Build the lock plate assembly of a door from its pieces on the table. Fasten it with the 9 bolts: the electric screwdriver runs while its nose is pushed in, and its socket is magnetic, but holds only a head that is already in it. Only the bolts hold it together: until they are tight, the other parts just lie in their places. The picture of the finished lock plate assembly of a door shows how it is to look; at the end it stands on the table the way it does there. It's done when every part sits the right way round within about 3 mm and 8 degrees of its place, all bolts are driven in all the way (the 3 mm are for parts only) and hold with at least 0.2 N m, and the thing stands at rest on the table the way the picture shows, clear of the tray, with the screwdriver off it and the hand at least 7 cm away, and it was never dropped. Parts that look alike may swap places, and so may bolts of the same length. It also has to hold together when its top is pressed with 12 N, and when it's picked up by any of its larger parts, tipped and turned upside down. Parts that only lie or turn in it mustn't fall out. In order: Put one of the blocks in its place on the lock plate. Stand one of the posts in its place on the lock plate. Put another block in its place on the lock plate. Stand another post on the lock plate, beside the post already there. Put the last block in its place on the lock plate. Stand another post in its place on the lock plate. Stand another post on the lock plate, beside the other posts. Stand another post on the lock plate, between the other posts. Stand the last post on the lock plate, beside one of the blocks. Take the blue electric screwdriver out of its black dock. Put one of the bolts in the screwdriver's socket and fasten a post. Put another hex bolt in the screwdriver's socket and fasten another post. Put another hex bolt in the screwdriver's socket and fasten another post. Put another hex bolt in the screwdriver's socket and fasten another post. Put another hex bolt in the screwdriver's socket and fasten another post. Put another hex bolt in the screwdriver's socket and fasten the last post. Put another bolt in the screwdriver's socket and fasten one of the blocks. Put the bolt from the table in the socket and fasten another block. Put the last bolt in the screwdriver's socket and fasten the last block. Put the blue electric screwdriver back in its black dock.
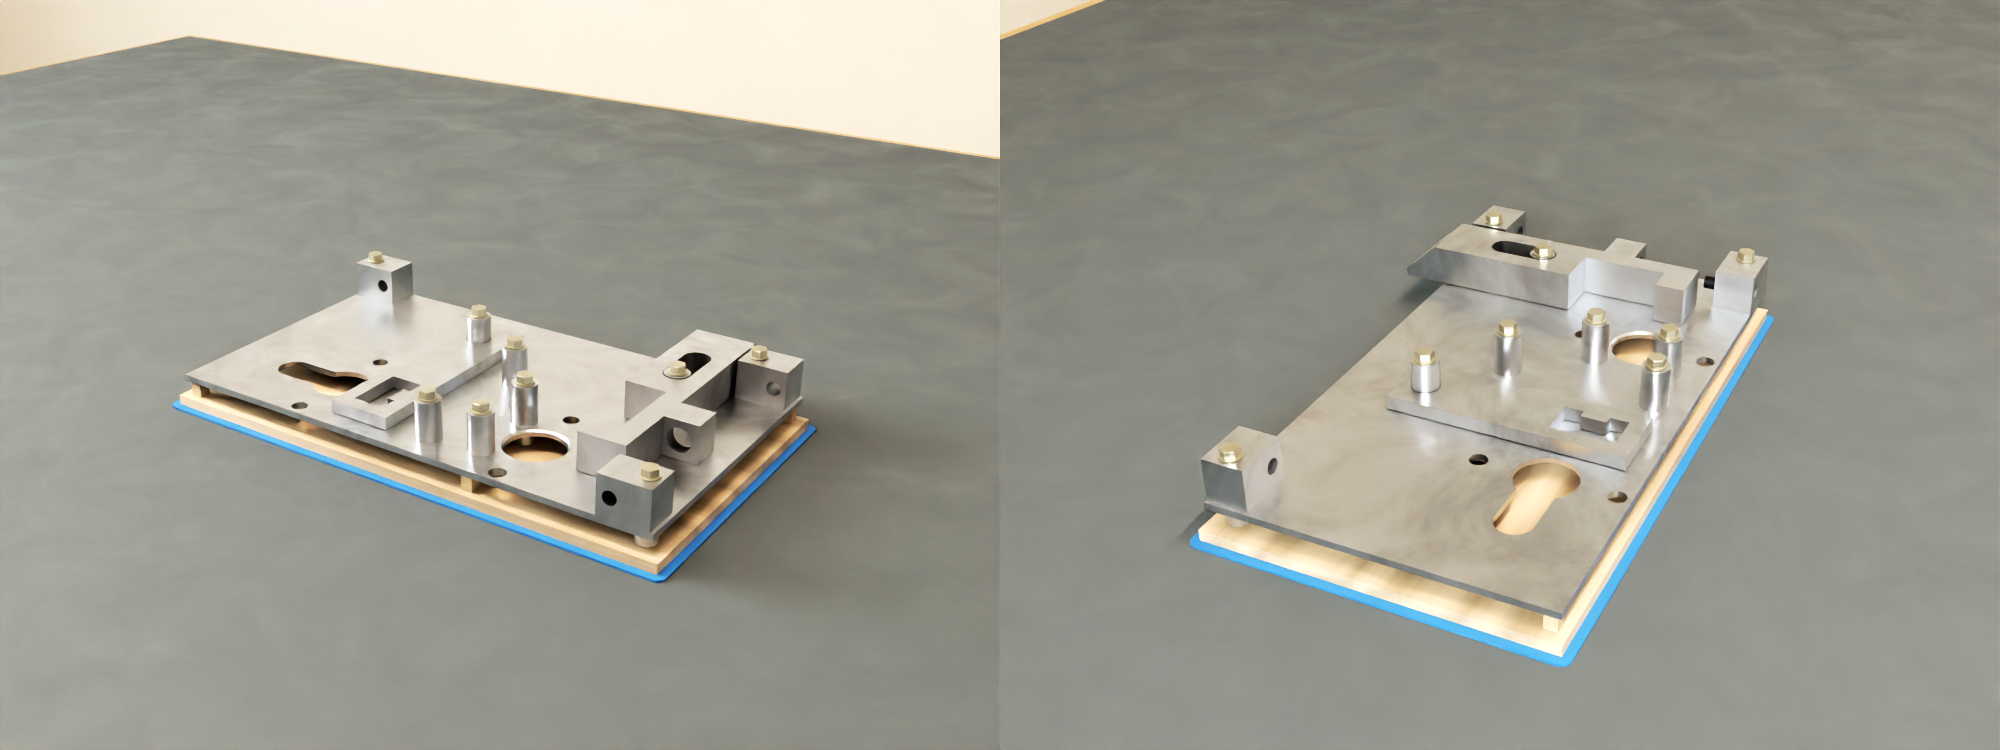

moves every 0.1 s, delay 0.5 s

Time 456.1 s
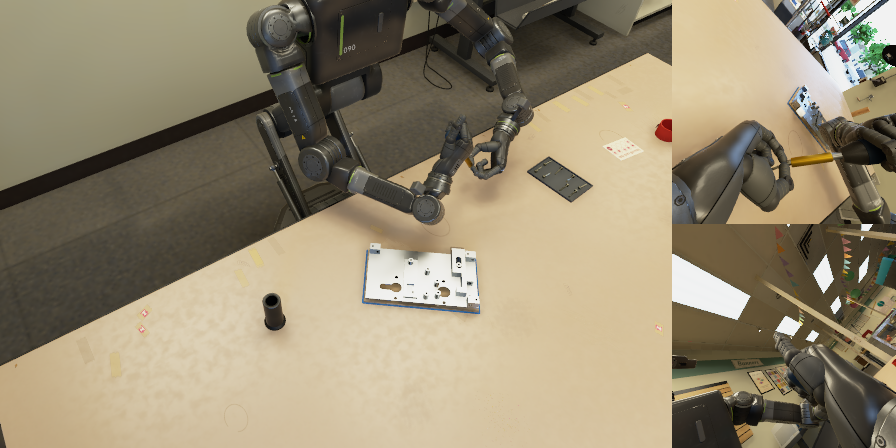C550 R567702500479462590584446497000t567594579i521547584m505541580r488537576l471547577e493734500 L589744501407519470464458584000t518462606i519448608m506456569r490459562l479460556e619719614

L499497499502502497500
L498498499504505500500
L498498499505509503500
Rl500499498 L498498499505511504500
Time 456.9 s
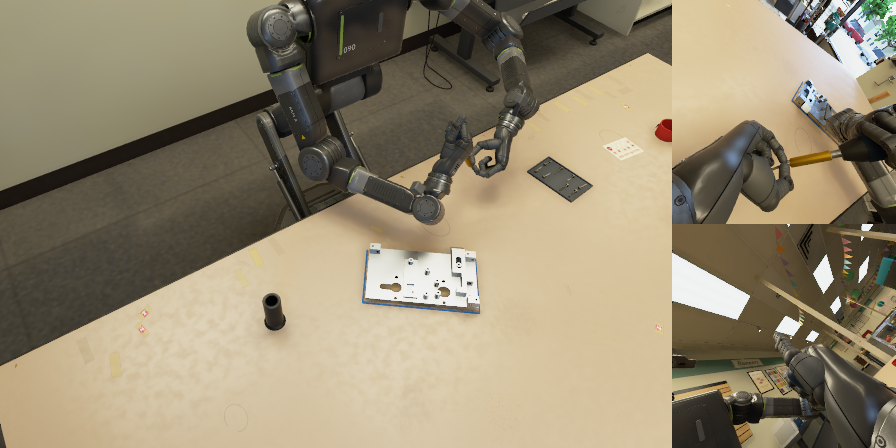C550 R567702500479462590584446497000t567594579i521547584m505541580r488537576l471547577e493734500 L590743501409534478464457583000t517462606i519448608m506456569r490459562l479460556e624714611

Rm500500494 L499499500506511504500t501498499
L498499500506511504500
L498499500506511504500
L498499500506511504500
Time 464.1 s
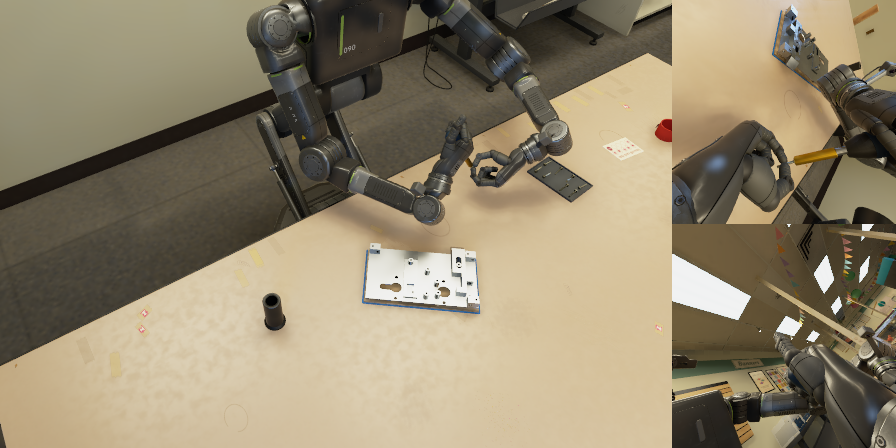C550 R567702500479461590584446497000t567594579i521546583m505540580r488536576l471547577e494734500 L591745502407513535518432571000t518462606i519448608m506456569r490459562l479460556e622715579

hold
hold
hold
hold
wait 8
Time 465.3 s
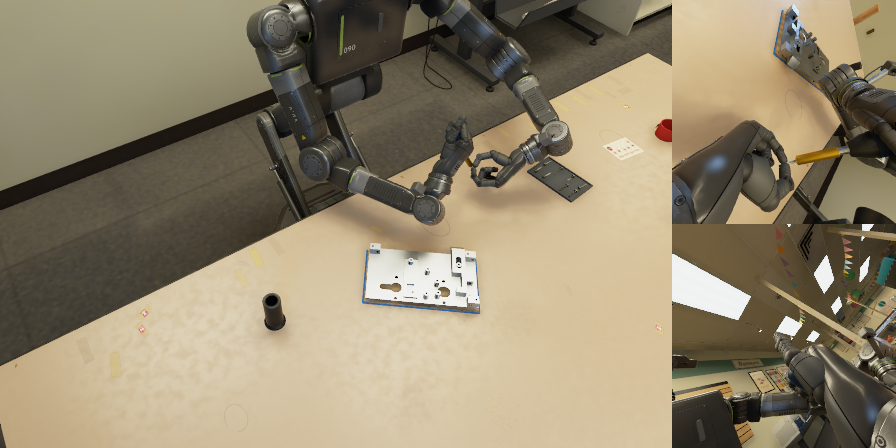C550 R567702500479461590584446497000t567594579i521546583m505540580r488536576l471547577e494734500 L591745502407513535518432571000t518462606i519448608m506456569r490459562l479460556e622715580

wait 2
L499499501
L503499505498501498500
L507499511495503496500
Rl500499498 L512499516492505493500
L514498519489507490500t500499500
R498499500498501500500 L515497520488507488500t500499500i501502499
R498498500r500500495 L514497519488507487500
L512497518488506487500e510488522
L511497517488506486500i500501499
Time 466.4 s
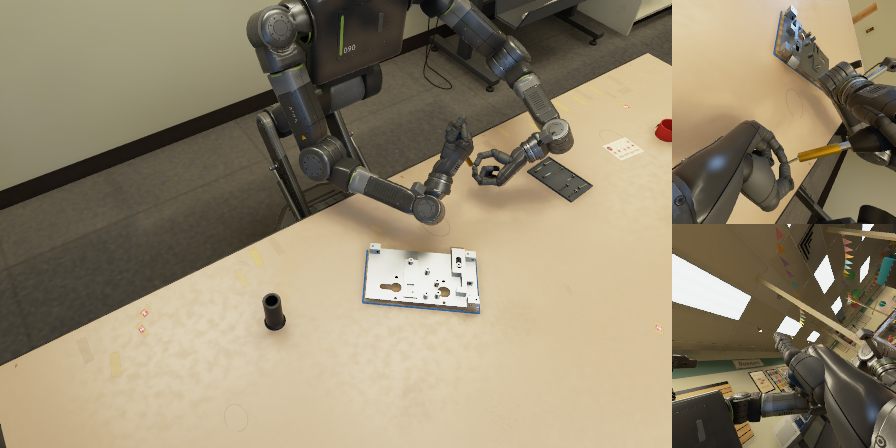C550 R567702500478461589584446497000t567594579i521546583m505540580r488536576l471547577e494734500 L593746505409518537517435574000t518461606i519448608m506456569r490459562l479460556e624714583

L510497515488505486500t500499499
L509498513489505486500
L509498513489504485500
L508499512489503485500
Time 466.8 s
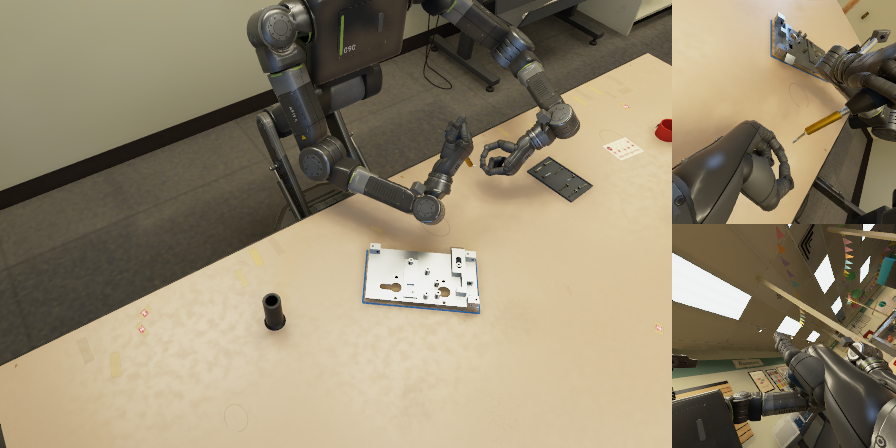C550 R567702500479462590584446497000t567594579i521546583m505540580r488536575l471546577e494734500 L600746513418540541515446583000t518461606i520449607m506456569r490459562l479460556e628710592

L508499512489502485500
L507500511489502485500
L506501510490502484500
L505502510490501484500
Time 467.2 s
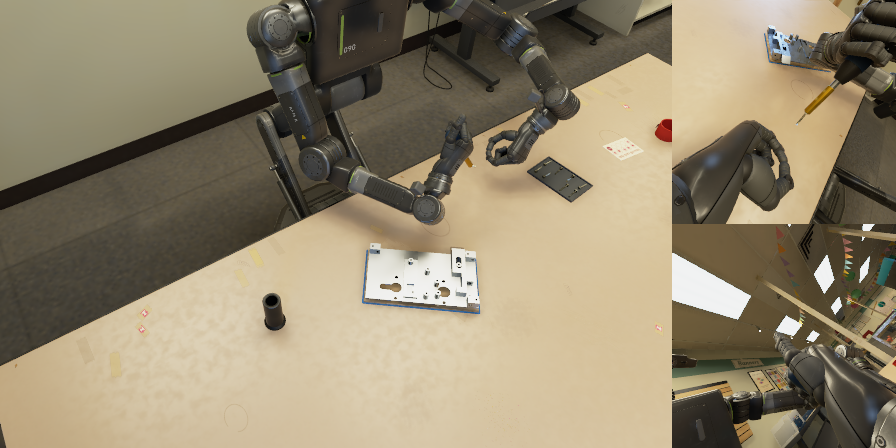C550 R567702500479462590584446497000t567594579i521546583m505540580r488536575l471546577e493734500 L604746519430560538512456589000t518461606i520449607m506456569r490459562l479460556e630706599

L505502509490500484500
L505501509491500484500
L504502509491500484500
L504504508491499483500
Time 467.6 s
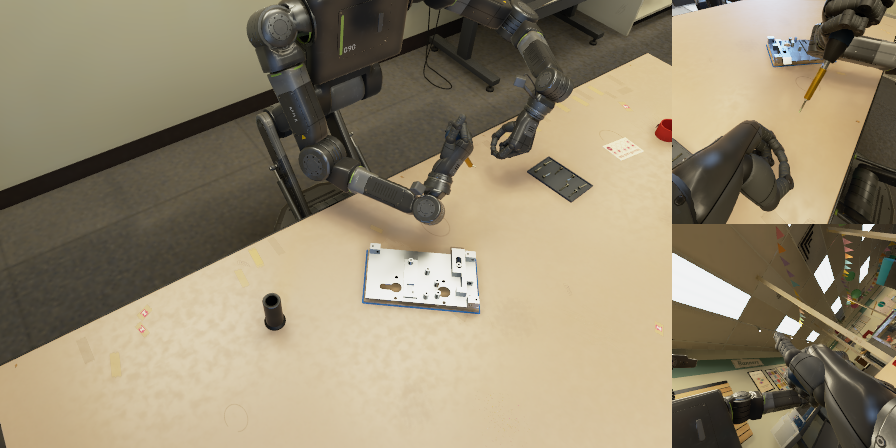C550 R567702500479462590584446497000t567594579i521546583m505540580r488536575l471546577e493734500 L609747524449581528506471596000t518461606i520449607m506456569r490459562l479460556e631701612

L504507507491498483500
L503510507492498484500
L501515505494498487500
L500520503495498490500
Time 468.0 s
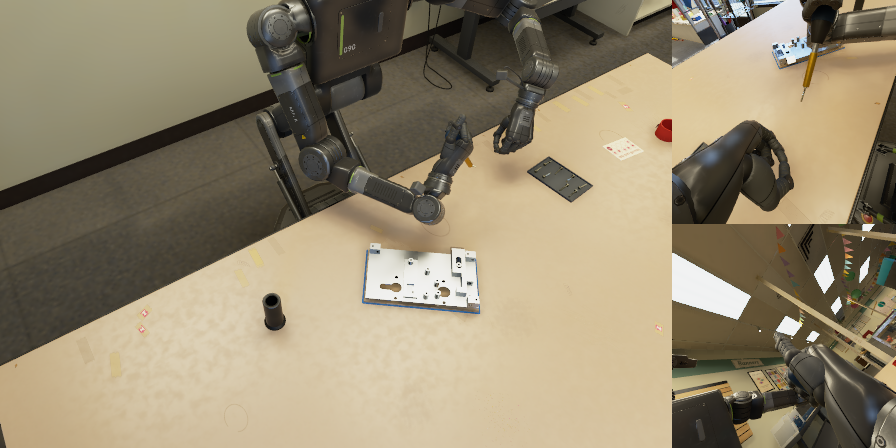C550 R567702500479462590584446497000t567594579i521546583m505540580r488536575l471546577e493734500 L613749527470594516501483599000t518461606i520449607m506456569r490459562l479460556e631695622

L500520501
L499517501499500498500
L500510500
hold
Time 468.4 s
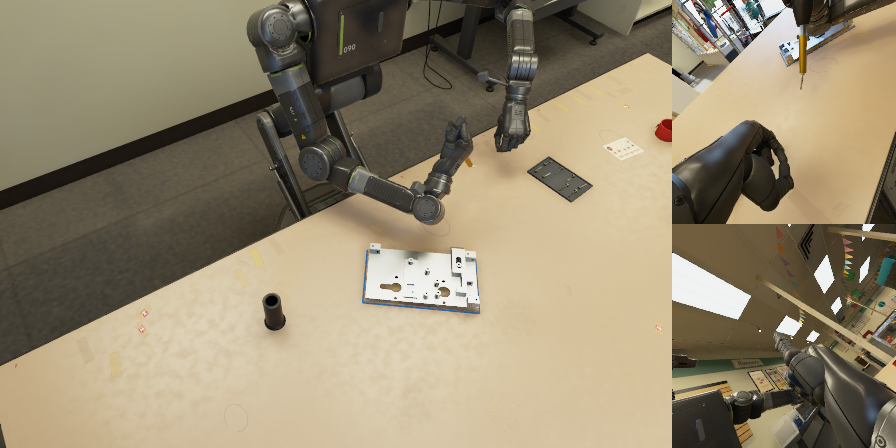C550 R567702500479462590584446497000t567594579i521546583m505540580r488536575l471546577e494734500 L615753530493600504497496600000t518461606i520449607m506456569r490459562l479460556e630692629

hold
hold
hold
hold
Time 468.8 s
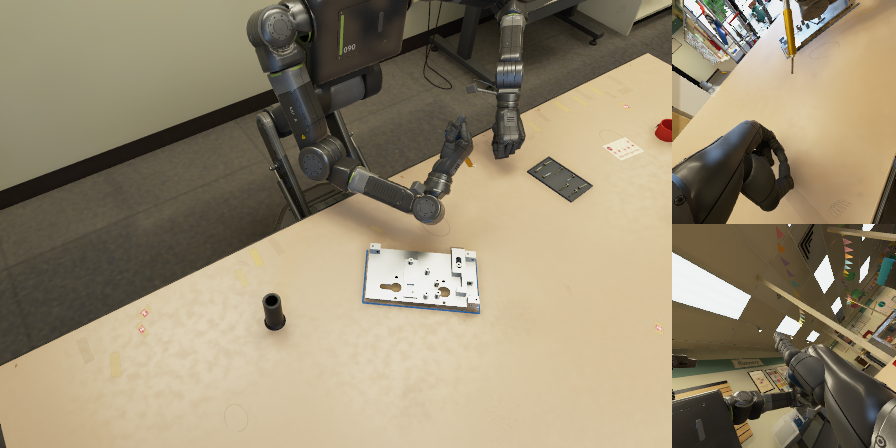C550 R567702500479462590584446497000t567594579i521546583m505540580r488536575l471546577e494734500 L616761530499600500495500600000t518461606i520449607m506456569r490459562l479460556e628695629

L498500500
L498503500500500499500
L498505501
L499505501
L499503501i499500500m500501501
L499501500t499503500i499495500m500501503r500500502l500500501
Lt500506501i499491501m500501504r500501503l500502503
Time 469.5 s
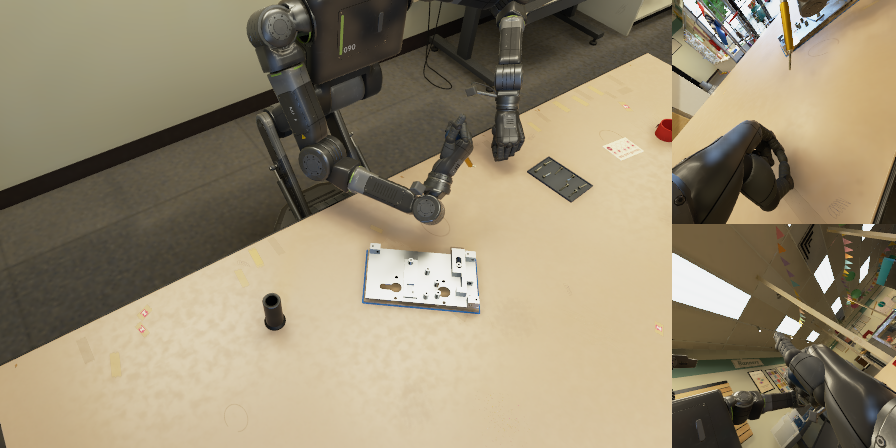C550 R567702500479462590584446497000t567594579i521546583m505540580r488536575l471546577e494734500 L616762530499600500495500600000t518461606i520449607m506456569r490459562l479460556e628696629

Lt500507501i499491501r500501503
Lm500500502r500500502l500501503
Lm500499502r500500502
hold
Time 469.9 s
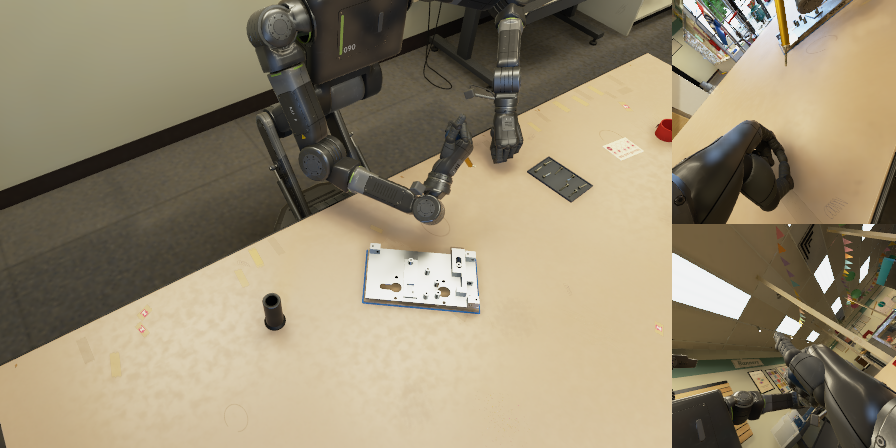C550 R567702500479462590584446497000t567594579i521546583m505540580r488536575l471546577e494734500 L616764530500600500495500600000t518461606i519448607m506456569r490459562l479460556e628696629

hold
L499496500
L499491500
L501487500
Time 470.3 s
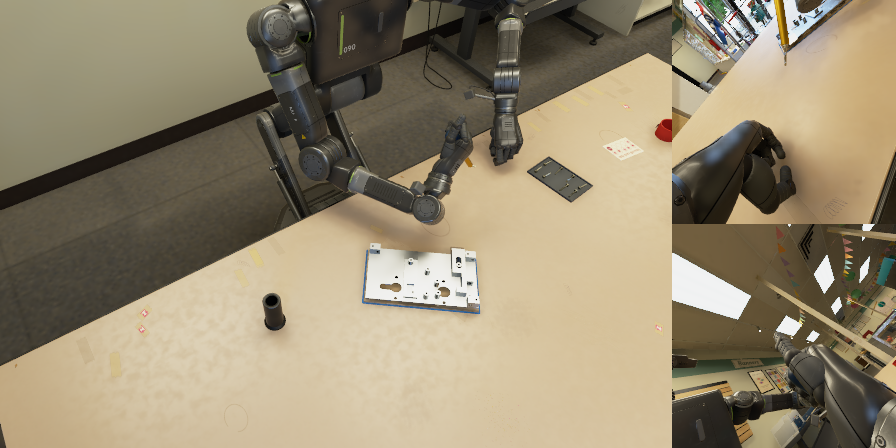C550 R567702500479462590584446497000t567594579i521546583m505540580r488536575l471546577e494734500 L616764530500600500495500600004t518467606i518439608m506457573r490460565l478461559e628697629

L504485500
L508485500
L511486500
L511490500
L509493500
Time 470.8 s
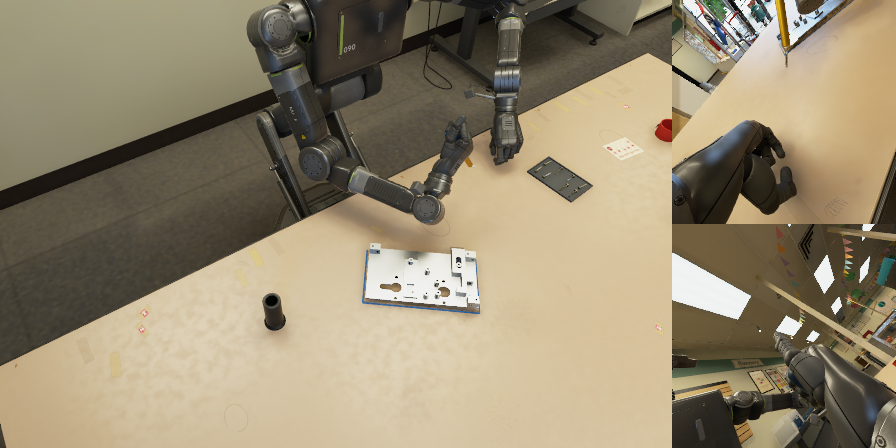C550 R567702500479462590584446497000t567594579i521546583m505540580r488536575l471546577e494734500 L616762530500600500495500600005t518468607i518439608m506456574r490460566l478461560e628695629

L506496501
hold
hold
hold
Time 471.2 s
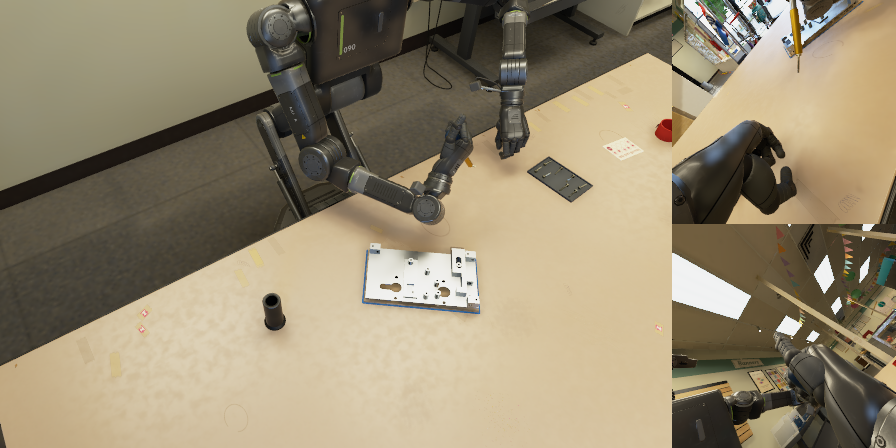C550 R567702500479462590584446497000t567594579i521546583m505540580r488536575l471546577e494734500 L619757531500600500495500600005t518468607i518439608m506456574r490460566l478461560e629692630

hold
hold
hold
hold
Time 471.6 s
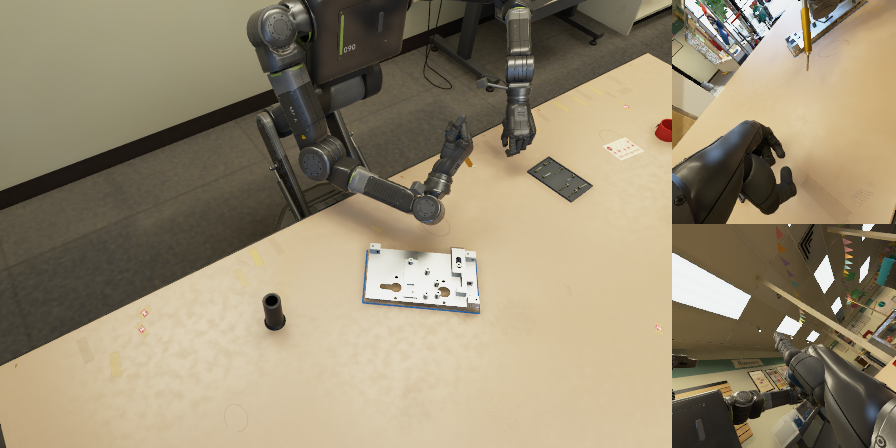C550 R567702500479462590584446497000t567594579i521546583m505540580r488536575l471546577e494734500 L622755531500600500495500600005t518468607i518439608m506456574r490460566l478461560e630690630

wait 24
L504498496500501501500
L511498490500502502500
R499499500 L517500486500504503500
L520502485500505504500
L518503486500504504500
L514504488
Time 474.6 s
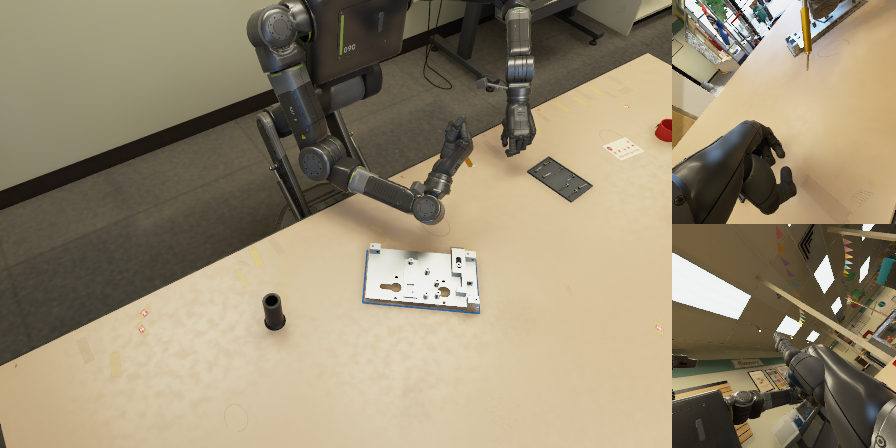C550 R567702500479462590584446497000t567594579i521546583m505540580r488536575l471546577e494734500 L622755531500600500495500600005t518468607i518439608m506456574r490460566l478461560e630690630

L508503493
hold
L499499500499500500500
hold
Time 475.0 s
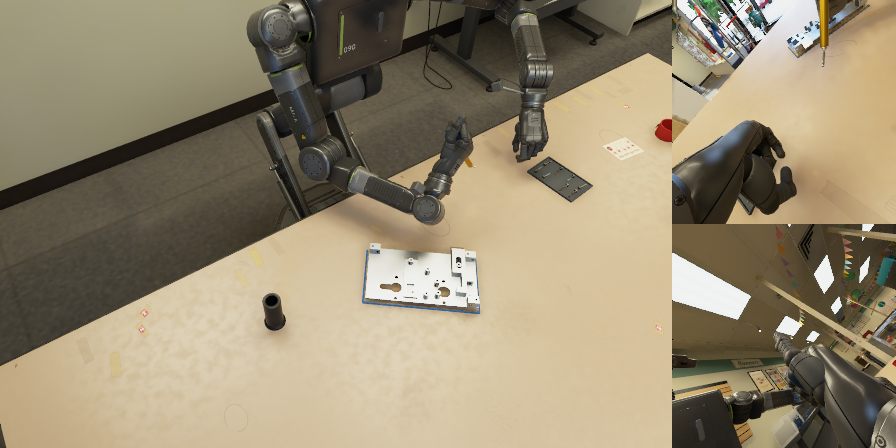C550 R567702500479462590584446497000t567594579i521546583m505540580r488536575l471546577e494734500 L631756524494600501502499600005t518468607i518439608m506456574r490460566l478461560e631694624

L499499501500500500500
hold
hold
hold
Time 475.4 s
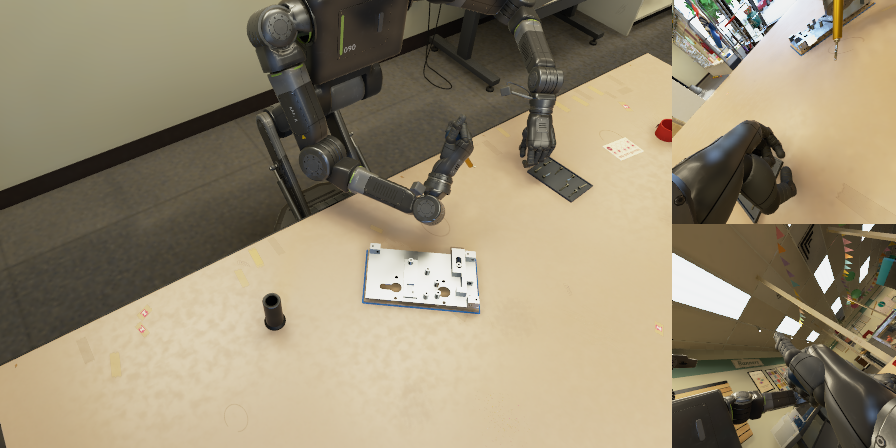C550 R567702500479462590584446497000t567594579i521546583m505540580r488536575l471546577e494734500 L633758522493600501502500600005t518468607i518439608m506456574r490460566l478461560e631696622

hold
hold
hold
hold
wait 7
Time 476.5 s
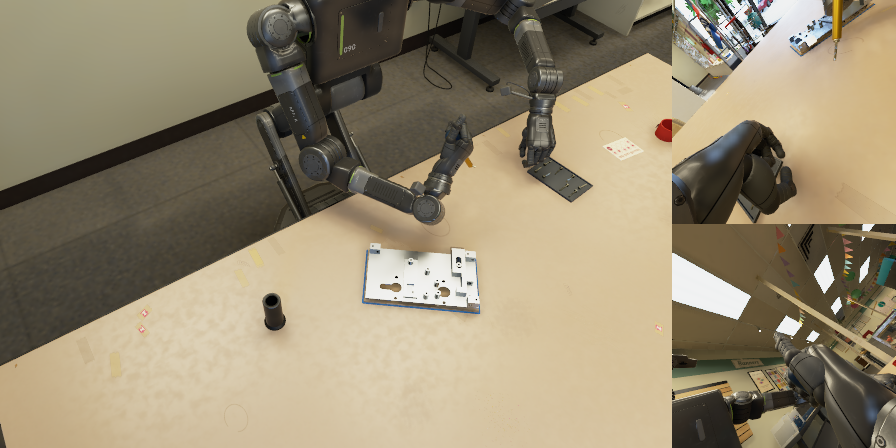C550 R567702500479462590584446497000t567594579i521546583m505540580r488536575l471546577e494734500 L633758522493600501502500600005t518468607i518439608m506456574r490460566l478461560e631696622

hold
hold
hold
hold
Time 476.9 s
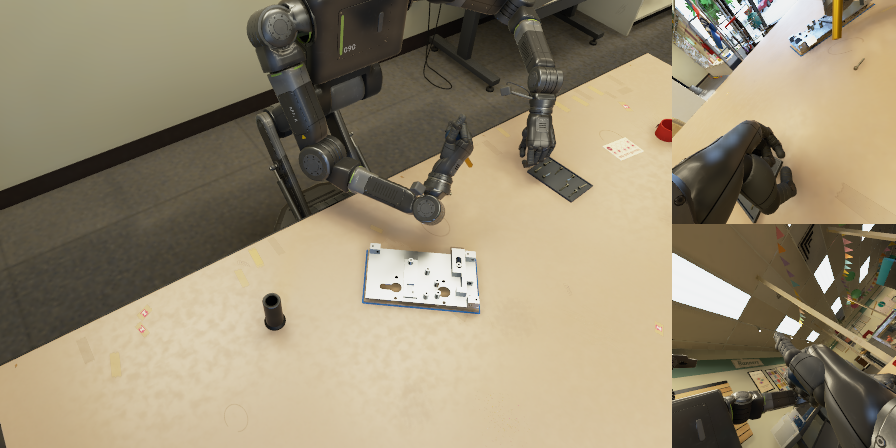C550 R567702500479462590584446497000t567594579i521546583m505540580r488536575l471546577e494734500 L633758522493600501502500600005t518468607i518439608m506456574r490460566l478461560e631696622

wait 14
L501498499
L507496495500499499500
L515495490500498499500
L523495486501496498500
L527495485501495497500
L527498485501494496500
L523503487501493496500
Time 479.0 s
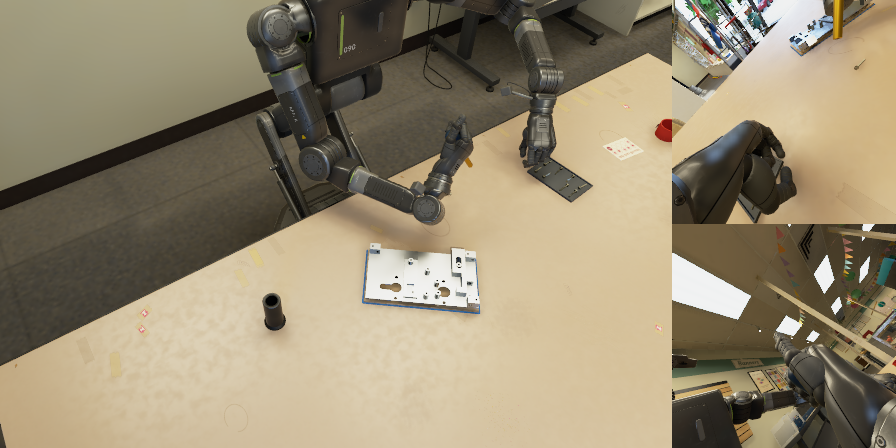C550 R567702500479462590584446497000t567594579i521546583m505540580r488536575l471546577e494734500 L634757522494600501502500600005t518468607i518439608m506456574r490460566l478461560e631697621

L513510492501495497500
L505513497500498498500e500504495
L500508500
hold
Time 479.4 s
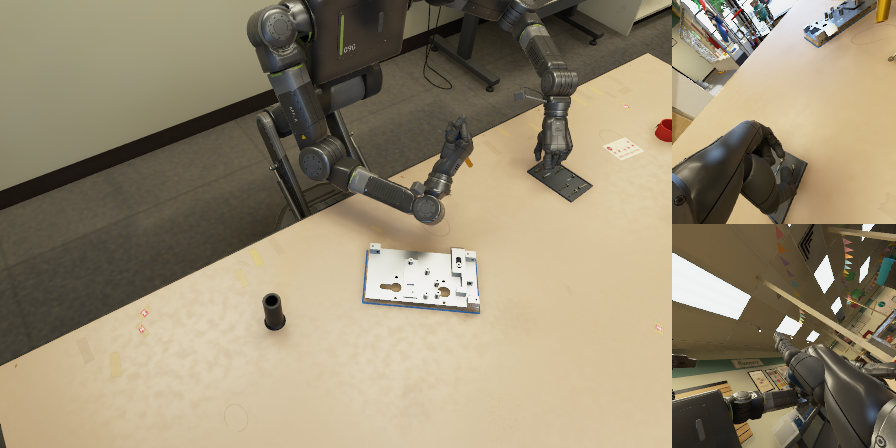C550 R567702500479462590584446497000t567594579i521546583m505540580r488536575l471546577e494734500 L644756516496600501496499600005t518468607i518439608m506456574r490460566l478461560e631699616

L498498500
hold
hold
hold
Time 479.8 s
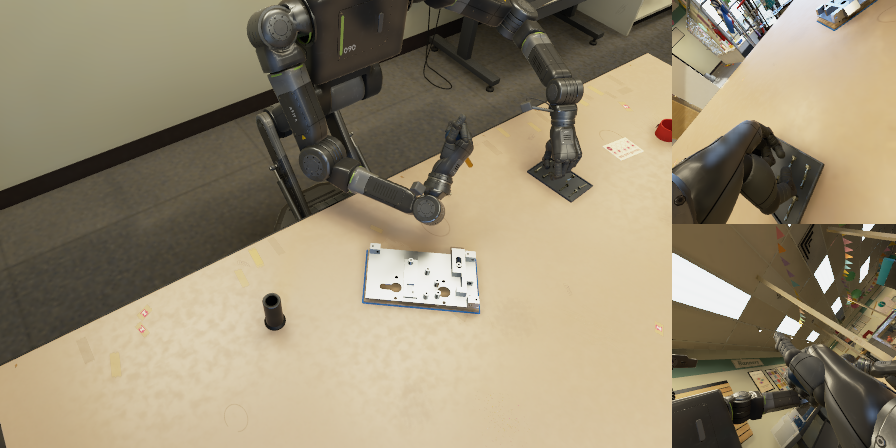C550 R567702500479462590584446497000t567594579i521546583m505540580r488536575l471546577e493735500 L649761513499600502490498600005t518468607i518439608m506456574r490460566l478461560e631702611

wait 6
L499499500
L499502501500502499500
L498505501500503499500
L498506500
L498505500
L499504500
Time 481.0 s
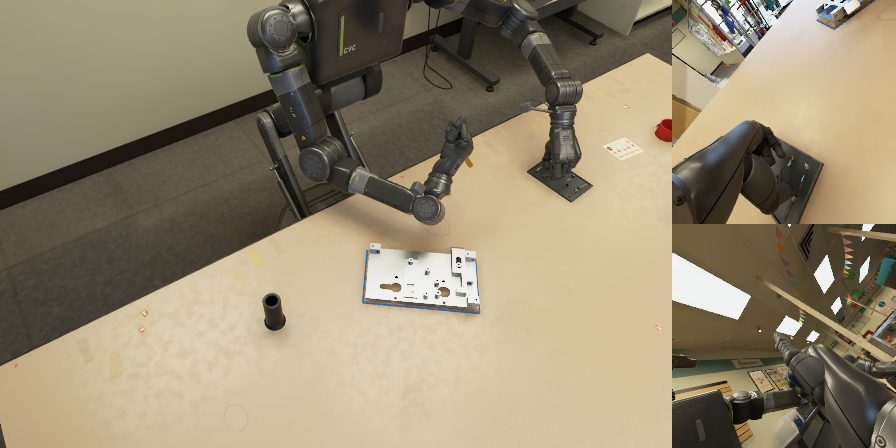C550 R567702500479462590584446497000t567594579i521546583m505540580r488536575l471546577e493734500 L649761513499600502490498600005t518468607i518439608m506456574r490460566l478461560e631702611

L499503501
L499502501
hold
L499501501
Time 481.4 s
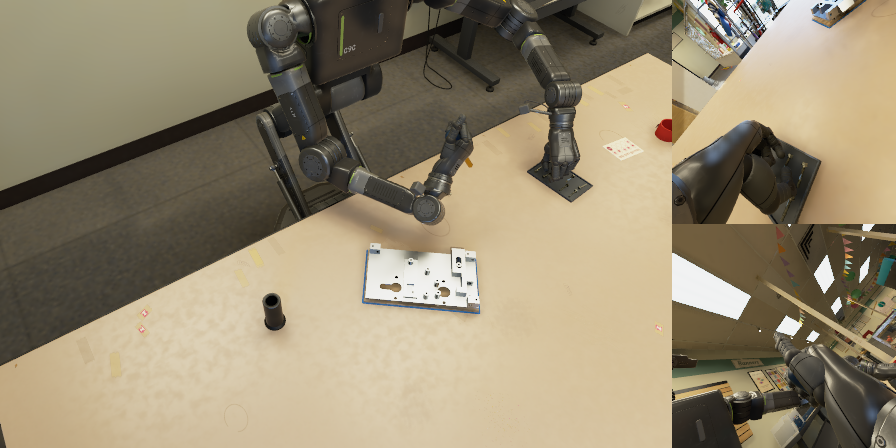C550 R567702500479462590584446497000t567594579i521546583m505540580r488536575l471546577e493734500 L649763513500600502493498600005t518468607i518439608m506456574r490460566l478461560e631703611

Lt500497500i500503501
L499500501t500495500i500504501
Li500504501
Li501505500
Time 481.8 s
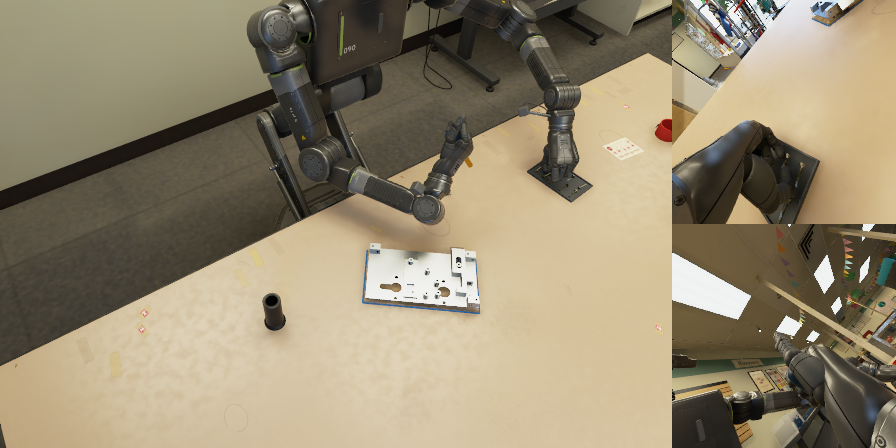C550 R567702500479462590584446497000t567594579i521546583m505540580r488536575l471546577e493734500 L649764513500600501493499600005t518468607i518439607m506456574r490460566l478461560e631703611

Lt500498500i501505500
Li501505500
Lt500503500i500502500
Lt500500498i500501499m500500499r500500499l501500499
Lm500500497r500500497l501500497
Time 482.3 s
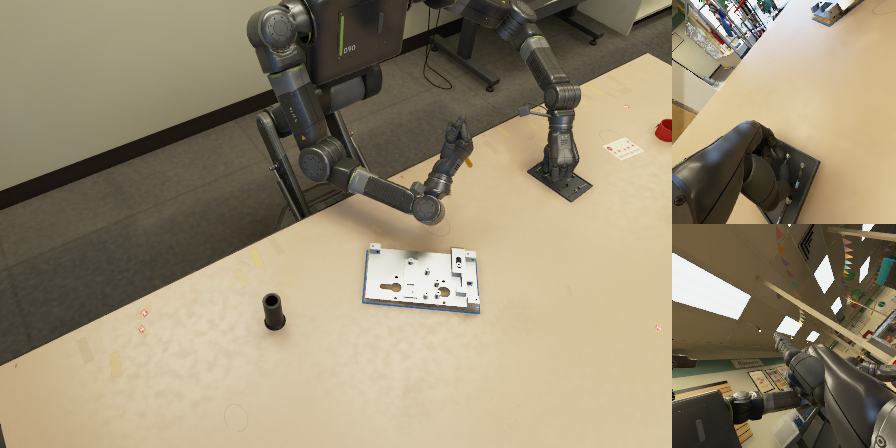C550 R567702500479462590584446497000t567594579i521546583m505540580r488536575l471546577e494734500 L649764513500600501493499600000t518464607i518443608m506456574r490460566l478461560e631703611

Lt500497499i500502500
Lm500500497r500500497l500500497
Li500501500m500500497r500499497l500499498
Li500501500m500500497
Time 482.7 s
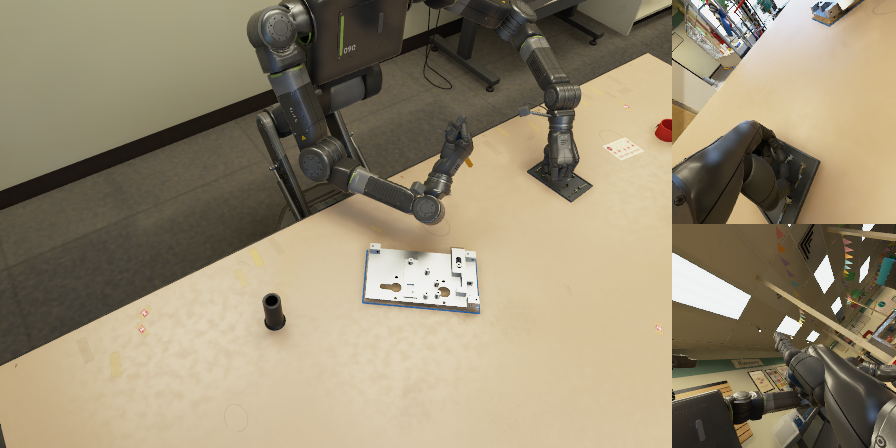C550 R567702500479462590584446497000t567594579i521546583m505540580r488536575l471546577e494734500 L649764513500600502493498600000t518463607i519447608m506456574r490460566l478461560e631703611

Ll500499499e492514500
L499499501
L498498501
L499496500
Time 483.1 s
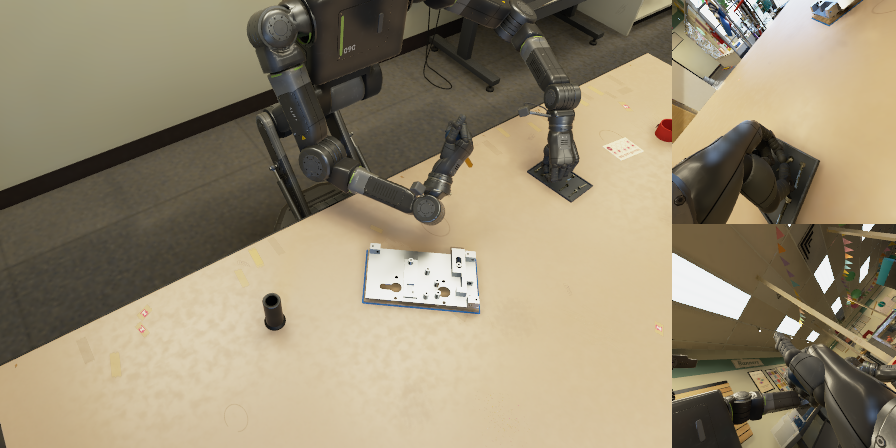C550 R567702500479462590584446497000t567594579i521546583m505540580r488536575l471546577e494734500 L649764513500600502493498600000t518463606i519448607m507456571r490460563l479461556e631703611

L499494500i500502499
L499491500
L499489500
L499489500m500500501
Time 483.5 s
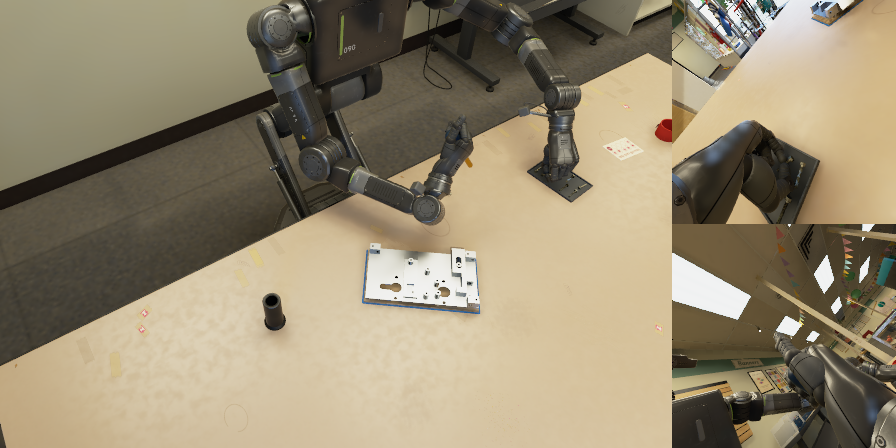C550 R567702500479462590584446497000t567594579i521546583m505540580r488536575l471546577e494734500 L649764513500600502493498600000t518463606i519448607m507456568r490459561l478460555e629706611

L499489500
L499490501
L499492501
L499496500
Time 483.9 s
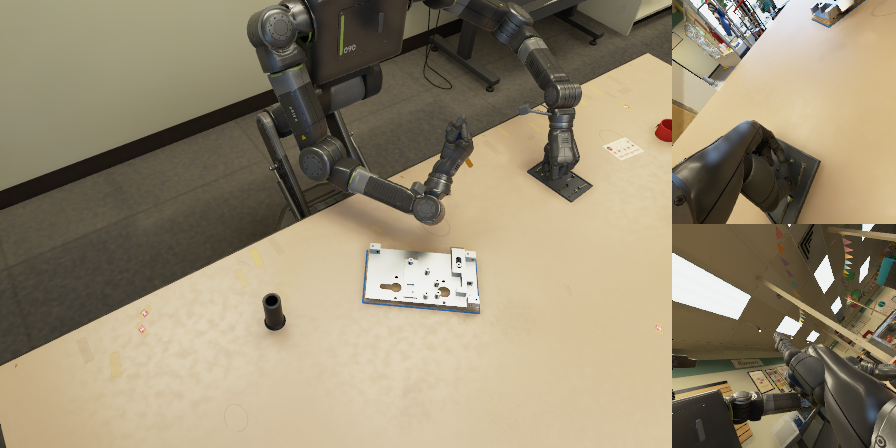C550 R567702500479462590584446497000t567594579i521546583m505540580r488536575l471546577e494734500 L649762513500600502493498600000t518463606i519448607m507456568r490459561l478460555e629705611

hold
hold
Ll501500501
hold
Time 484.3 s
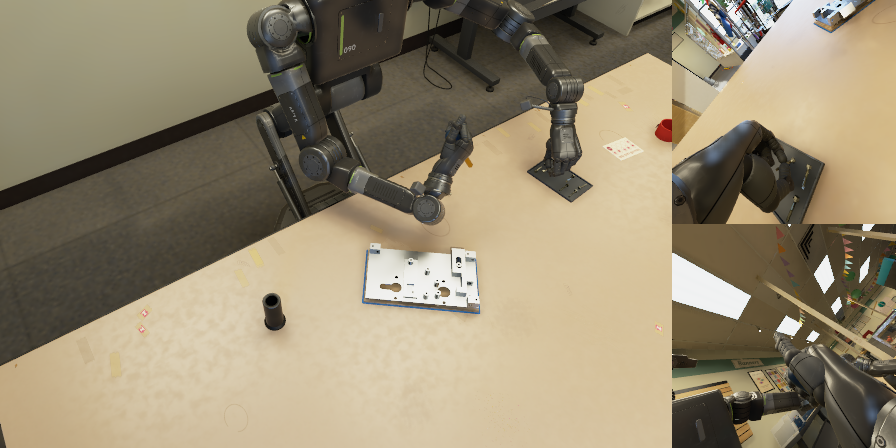C550 R567702500479462590584446497000t567594579i521546583m505540580r488536575l471546577e494734500 L649758513500600502493498600000t518463606i519448607m507456569r490459561l478460555e630704612

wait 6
Lt500499500
hold
hold
hold
hold
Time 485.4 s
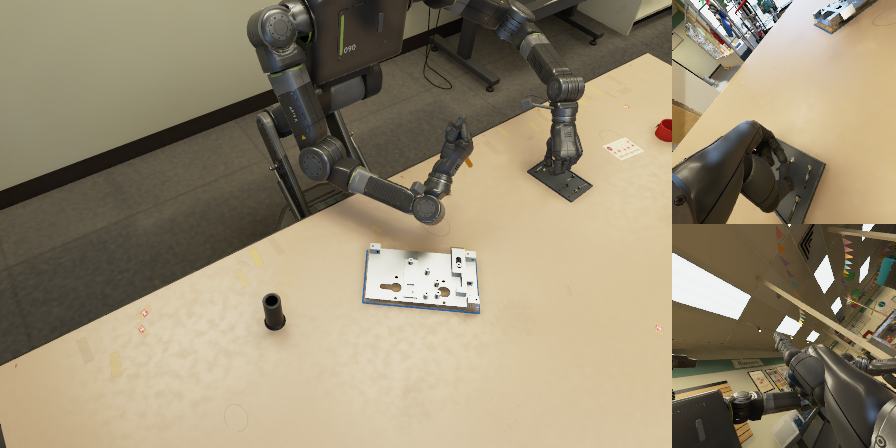C550 R567702500479462590584446497000t567594579i521546583m505540580r488536575l471546577e494734500 L649758513500600502493498600000t518463606i519448607m507456569r490459561l479460556e630704611

hold
hold
hold
hold
hold
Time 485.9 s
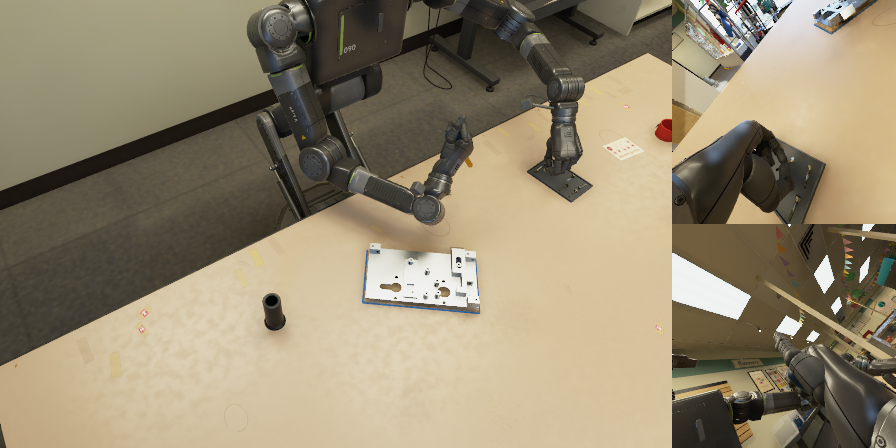C550 R567702500479462590584446497000t567594579i521546583m505540580r488536575l471546577e494734500 L649758513500600502493498600000t518463606i519448607m507456569r490459561l479460556e630704611

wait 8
L498498500
L492496499500500503500
L485493497501501506500
L477492495501501510500
L470491494502501513500
L466491494502501516500
L464491494503500519500
L466493494503500520500
L469494494503500520500
